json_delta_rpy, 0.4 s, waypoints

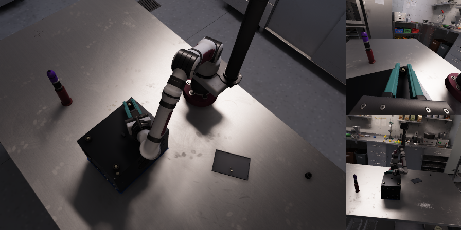R 353 -59 204, -32 -89 -33, -94 34 0, 20. Camera 618 413 1078, -35 -33 -88, -73 68 4

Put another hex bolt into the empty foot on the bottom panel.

{"arm": {"position": {"x": 2.1, "y": 1.5, "z": -0.3}, "grip": 0.00}}
